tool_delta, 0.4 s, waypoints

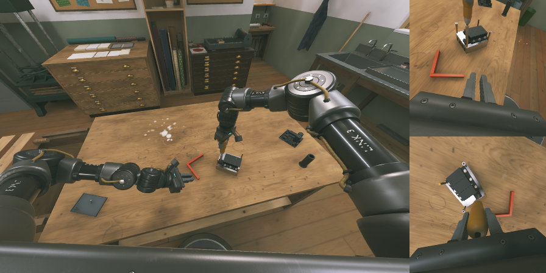R 99 577 454, -1 100 1, -69 0 -72, 34. L -69 630 291, 68 65 34, 44 0 -90, 11. Base. Camera 798, 0 75 66, 100 0 0

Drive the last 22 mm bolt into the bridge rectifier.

R500500505500500500466 L500500501500500500500 B500500500
